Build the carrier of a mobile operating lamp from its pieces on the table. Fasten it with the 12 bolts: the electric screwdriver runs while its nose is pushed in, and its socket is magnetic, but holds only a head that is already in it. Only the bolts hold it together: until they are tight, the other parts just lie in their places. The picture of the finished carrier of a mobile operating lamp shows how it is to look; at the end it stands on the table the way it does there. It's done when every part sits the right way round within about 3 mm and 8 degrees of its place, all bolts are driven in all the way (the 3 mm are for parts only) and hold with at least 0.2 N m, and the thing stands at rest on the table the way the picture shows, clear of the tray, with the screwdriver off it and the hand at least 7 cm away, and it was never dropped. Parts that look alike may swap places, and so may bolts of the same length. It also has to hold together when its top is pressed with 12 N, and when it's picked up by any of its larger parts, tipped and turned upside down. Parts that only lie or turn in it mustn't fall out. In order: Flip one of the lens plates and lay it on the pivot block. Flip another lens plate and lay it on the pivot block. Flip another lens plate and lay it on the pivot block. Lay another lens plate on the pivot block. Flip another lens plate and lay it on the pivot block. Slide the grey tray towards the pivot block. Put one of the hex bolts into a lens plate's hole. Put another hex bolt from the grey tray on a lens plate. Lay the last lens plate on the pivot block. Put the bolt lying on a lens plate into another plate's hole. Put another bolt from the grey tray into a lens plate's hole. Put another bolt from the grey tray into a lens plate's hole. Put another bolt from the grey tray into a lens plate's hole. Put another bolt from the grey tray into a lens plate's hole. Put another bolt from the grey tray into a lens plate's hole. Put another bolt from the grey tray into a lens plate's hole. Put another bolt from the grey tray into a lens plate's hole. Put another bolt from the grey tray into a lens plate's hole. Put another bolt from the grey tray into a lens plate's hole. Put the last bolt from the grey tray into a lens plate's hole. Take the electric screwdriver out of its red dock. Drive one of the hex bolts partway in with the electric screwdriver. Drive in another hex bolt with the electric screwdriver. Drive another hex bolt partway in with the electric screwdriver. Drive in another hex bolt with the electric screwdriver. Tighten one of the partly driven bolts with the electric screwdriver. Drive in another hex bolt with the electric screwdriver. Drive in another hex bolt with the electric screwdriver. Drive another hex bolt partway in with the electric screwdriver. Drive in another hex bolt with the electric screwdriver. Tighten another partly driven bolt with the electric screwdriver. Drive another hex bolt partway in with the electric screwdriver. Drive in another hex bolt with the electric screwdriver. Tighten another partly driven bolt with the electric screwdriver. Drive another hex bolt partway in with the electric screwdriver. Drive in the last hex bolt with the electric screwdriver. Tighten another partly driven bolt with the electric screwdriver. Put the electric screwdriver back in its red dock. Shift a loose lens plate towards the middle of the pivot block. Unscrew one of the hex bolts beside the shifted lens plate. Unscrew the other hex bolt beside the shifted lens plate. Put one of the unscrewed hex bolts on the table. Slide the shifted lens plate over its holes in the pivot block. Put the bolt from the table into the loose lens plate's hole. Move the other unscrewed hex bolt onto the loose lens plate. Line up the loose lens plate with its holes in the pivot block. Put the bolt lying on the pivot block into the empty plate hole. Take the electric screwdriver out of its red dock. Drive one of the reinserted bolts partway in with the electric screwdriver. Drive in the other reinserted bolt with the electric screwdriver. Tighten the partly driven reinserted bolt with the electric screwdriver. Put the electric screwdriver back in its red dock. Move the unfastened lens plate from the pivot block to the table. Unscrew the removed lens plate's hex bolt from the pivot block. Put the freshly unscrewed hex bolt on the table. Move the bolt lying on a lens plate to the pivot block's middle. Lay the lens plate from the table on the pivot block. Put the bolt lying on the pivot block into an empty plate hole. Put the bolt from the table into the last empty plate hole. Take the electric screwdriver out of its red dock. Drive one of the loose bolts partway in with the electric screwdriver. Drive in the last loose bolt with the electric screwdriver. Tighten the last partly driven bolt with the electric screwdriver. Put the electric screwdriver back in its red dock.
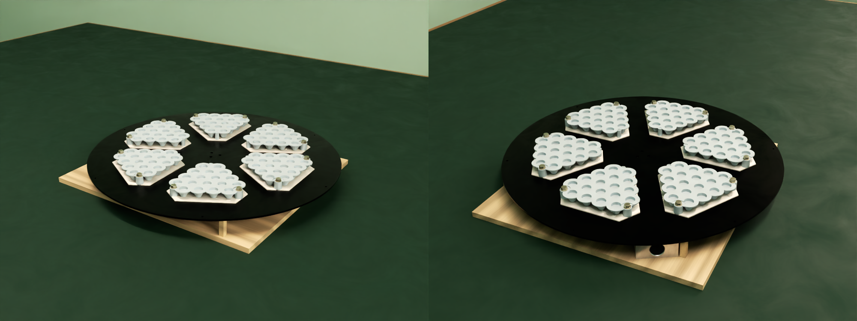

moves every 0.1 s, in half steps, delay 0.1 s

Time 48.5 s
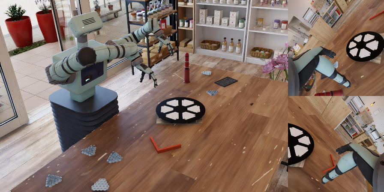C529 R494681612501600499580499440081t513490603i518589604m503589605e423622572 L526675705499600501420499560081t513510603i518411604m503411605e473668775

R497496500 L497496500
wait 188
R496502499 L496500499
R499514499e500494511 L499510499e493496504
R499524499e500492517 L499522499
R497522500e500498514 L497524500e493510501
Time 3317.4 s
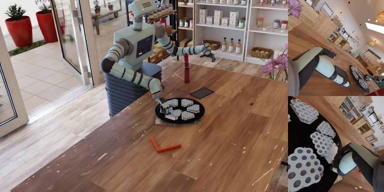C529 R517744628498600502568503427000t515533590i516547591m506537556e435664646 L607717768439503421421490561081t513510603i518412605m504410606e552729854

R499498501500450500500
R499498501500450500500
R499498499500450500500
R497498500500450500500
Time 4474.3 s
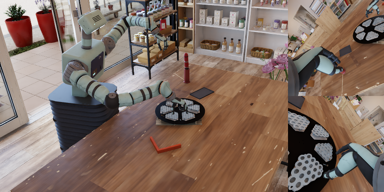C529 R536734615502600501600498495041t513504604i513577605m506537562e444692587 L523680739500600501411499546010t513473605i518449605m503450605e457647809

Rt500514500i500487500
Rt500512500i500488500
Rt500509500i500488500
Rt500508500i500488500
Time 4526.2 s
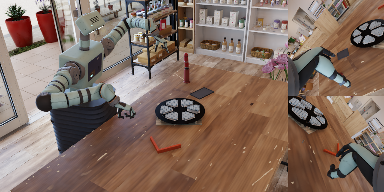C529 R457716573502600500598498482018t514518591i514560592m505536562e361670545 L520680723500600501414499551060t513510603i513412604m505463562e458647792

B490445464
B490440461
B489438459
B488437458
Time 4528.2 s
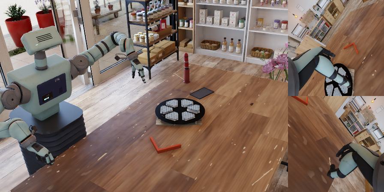C529 R376716499502600500588498453018t514518591i514560592m505536562e281670504 L482680622500600502434499575060t513510603i513412604m505463562e446647711

hold
hold
Lt500495501i500502500
L500508500499504501500t500491499i500507500
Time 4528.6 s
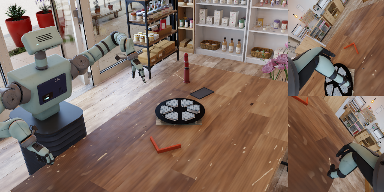C529 R377716500502600500588498453018t514518591i514560592m505536562e281670504 L483680623500600502433499575058t513509604i513413605m505463562e446647712

L503526497499508504500t500487495i500512493
L507550493497514508500t500487488i500511490
L510572487496522510500t500489488i500510487
L511586483496526513500t500489491i500509492
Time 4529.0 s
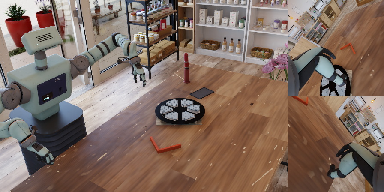C529 R376716500502600500588498453018t514518591i514560592m505536562e281670504 L484691620495600500443497582034t513493595i513428596m505463562e448651711

L509590480494526514500t500489496i500510496
L510592479494526514500t501490498i501510498
L513592482494526514500t501489499i501510499
L511588483496526513500i501505500
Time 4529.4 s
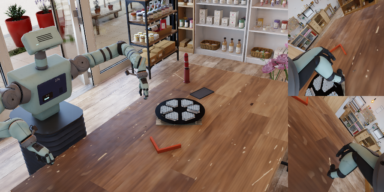C529 R377716500502600500588498453018t514518591i514560592m505536562e281670504 L487712615482598498461495592016t514481591i514440591m505463562e454667706

L510584485494524511500i501505500
L507566487496520510500t500496500i500505500
L506542492497514506500t500503499i501505498
L503520497t500495497i502512495m500500498
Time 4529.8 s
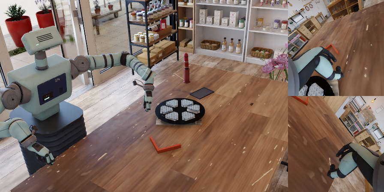C529 R377716500502600500588498453018t514518591i514560592m505536562e281670504 L489728612474597499477495597008t514475590i515446591m505463562e457680700

Lt502486493i504518490m500500497
Lt502481491i504518489
Lt500504503i498492505m500500502
Lt500506503i498489506m500500502
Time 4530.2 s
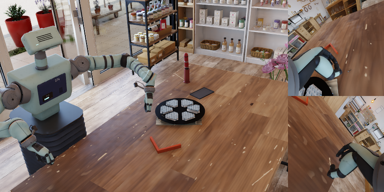C529 R376716500502600500588498453018t514518591i514560592m505536562e281670504 L489729612475597499477495597000t515467587i517458587m505463560e457681700

hold
Lt500503502m500500501
hold
hold
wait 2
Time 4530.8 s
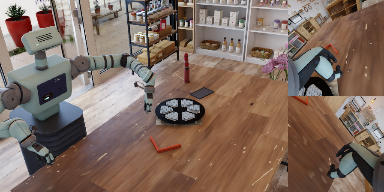C529 R377716500502600500588498453018t514518591i514560592m505536562e281670504 L489729612475597499477495597006t515474591i515447592m505464562e457681700

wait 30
L499504501
L499512501
L499524499
L499536496500502500500
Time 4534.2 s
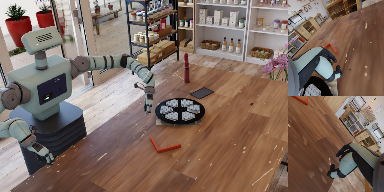C529 R376716500502600500588498453018t514518591i514560592m505536562e281670504 L489732612475597499477495597006t515474591i515447592m505464562e457683699

L499544496
L497548494
L496546496
L496542499
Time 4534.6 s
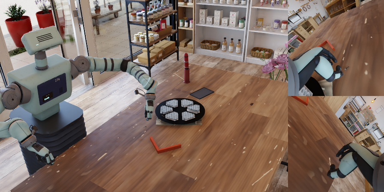C529 R377716500502600500588498453018t514518591i514560592m505536562e281670504 L489743610474597499478495597006t515474591i515447592m505464562e457689697

L497532497
L499520499500502500500
L499510499
hold
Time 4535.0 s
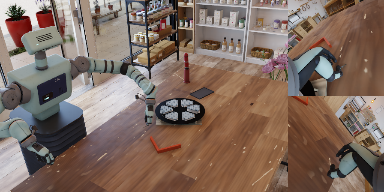C529 R377716500502600500588498453018t514518591i514560592m505536562e281670504 L488749610474597499479495598006t515474591i515447592m505464562e456693695

hold
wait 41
L497498503
L496502501500498500500
L493504501
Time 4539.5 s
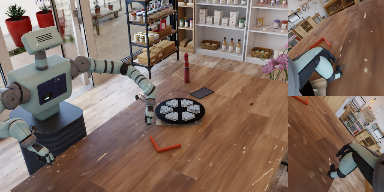C529 R377716500502600500588498453018t514518591i514560592m505536562e281670504 L488749610474597499478495597006t515474591i515447592m505464562e456693695

L493504501499498499500
L493504501
L490506501500498500500
L490506501500496500500
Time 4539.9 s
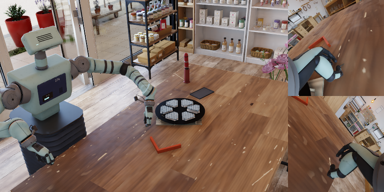C529 R377716500502600500588498453018t514518591i514560592m505536562e281670504 L487751610475597499477495597006t515474591i515447592m505464562e455694696

L494506500
L496506501
L497508503
L499508501
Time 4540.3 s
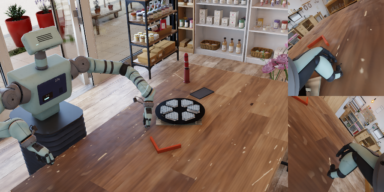C529 R377716500502600500588498453018t514518591i514560592m505536562e281670504 L486753610475597498475495597006t515474591i515447592m505464562e455695696

L500508500
L499508499
L499508499
L499496501
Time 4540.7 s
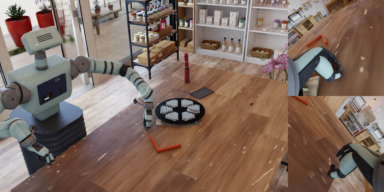C529 R376716500502600500588498453018t514518591i514560592m505536562e281670504 L486755610475597498475496597005t515474590i515448591m505464562e455696696

hold
hold
hold
hold
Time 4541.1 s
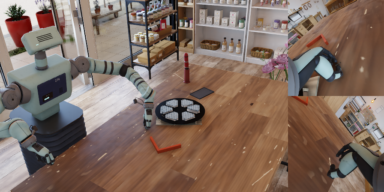C529 R377716500502600500588498453018t514518591i514560592m505536562e281670504 L486755610475597498475495597006t515474591i515447592m505464562e455696696

hold
L497498500
L499500499
L500504500t500498500i500502500
Lt500496499i500502499
Lt500494498i500504499m500500498
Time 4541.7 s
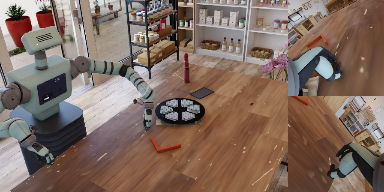C529 R376716500502600500588498453018t514518591i514560592m505536562e281670504 L486755609475597498475496597005t515473590i515448591m505464562e455696695

Lt500493497i501505498m500500497
hold
Lm500500497
Lt500498500i500502500m500500497
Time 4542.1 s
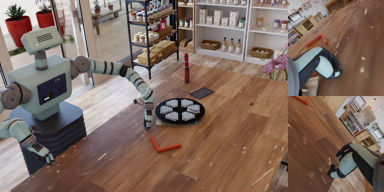C529 R377716499502600500588498453018t514518591i514560592m505536562e281670504 L486755609475597498475496597000t515466588i516453589m505464560e455697695

L497498503t500498500
Lt500498500i500502500m500500497
hold
Lt500499501i500500501
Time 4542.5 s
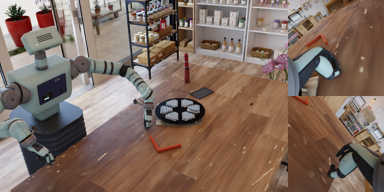C529 R376716500502600500588498453018t514518591i514560592m505536562e281670504 L486755610475597498475495597000t515465588i516453589m506463556e455696696

Lm500499499
Lt500499500i500501501m500499500
Lm500500501
hold
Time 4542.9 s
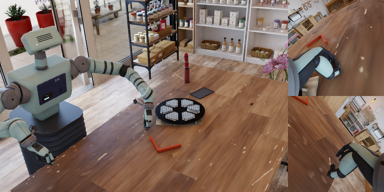C529 R376716500502600500588498453018t514518591i514560592m505536562e281670504 L486755610475597498475496597000t515465589i516453590m506463555e455696696

Lt500498500i500502500
hold
Lt500498499
hold
